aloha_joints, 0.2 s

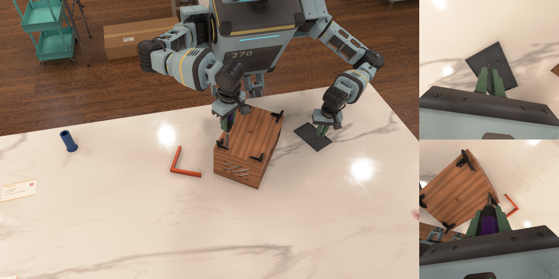R joints 135 39 -94 89 -76 98 16, 547 -226 297, 0 1 -100, 56 -83 -1, 29. L joints 85 46 -69 110 69 -94 -139, 468 220 56, 0 0 -100, -31 -95 0, 10. Torso joints 401. Base. Camera 1256 -431 1082, -63 13 -76, 20 98 -1
[1.492, 0.796, -1.203, 1.916, 1.198, -1.646, -2.426, 0.09, 2.352, 0.687, -1.632, 1.545, -1.331, 1.706, 0.272, 0.26, 0.401, 0.000, 0.000, 0.000]

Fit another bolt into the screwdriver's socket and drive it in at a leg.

[1.491, 0.797, -1.203, 1.917, 1.198, -1.646, -2.426, 0.09, 2.351, 0.684, -1.631, 1.539, -1.331, 1.705, 0.269, 0.00, 0.401, 0.000, 0.000, 0.000]
